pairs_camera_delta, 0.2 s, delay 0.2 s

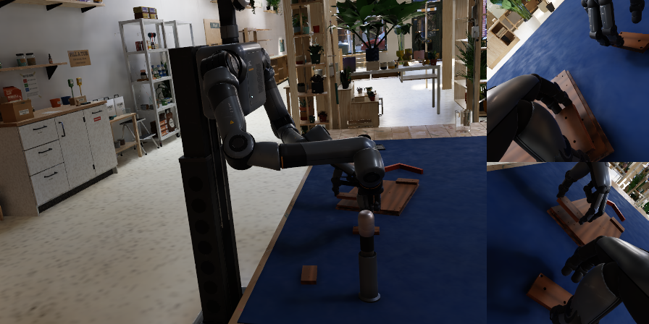R 366 170 1304, 11 96 26, 29 -28 92, 45, tips 17 16 124, 26 78 124, 6 78 125, -13 40 67. L 362 108 1505, 11 96 25, -85 -4 53, 68, tips 17 -5 124, 28 -90 125, 6 -90 124, -14 -43 56. Base. Camera 576, -11 -96 -25

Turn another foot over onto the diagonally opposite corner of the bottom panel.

R: position x=+0 y=+0 z=+0 thumb thumb_x=+0 thumb_y=+0 thumb_z=+0 index index_x=+0 index_y=+0 index_z=+0 middle middle_x=+0 middle_y=+0 middle_z=+0 ring ring_x=+0 ring_y=+0 ring_z=+0 | L: position x=+1 y=+4 z=+1 rotation rx=-0.1 ry=+0.0 rz=+0.1 grip=-15 thumb thumb_x=+0 thumb_y=-11 thumb_z=+0 index index_x=+0 index_y=+5 index_z=+1 middle middle_x=+0 middle_y=+6 middle_z=+0 ring ring_x=+0 ring_y=+0 ring_z=+0
